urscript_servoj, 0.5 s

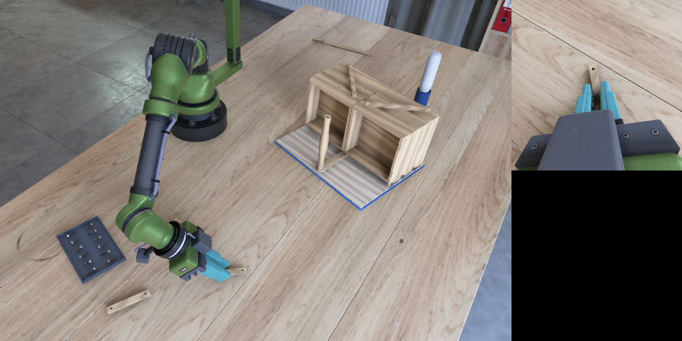R joints 51 56 -14 75 29 83 -154, 370 -360 780, 46 41 -79, 67 -74 0, 16. Camera 708 -728 1533, -41 59 -69, 82 57 1
servoj([0.8843, 0.9729, -0.2426, 1.3176, 0.5036, 1.4507, -2.6815])
rq_move(212)

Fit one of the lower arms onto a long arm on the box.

servoj([0.8839, 0.9688, -0.2427, 1.3182, 0.5010, 1.4533, -2.6797])
rq_move(231)
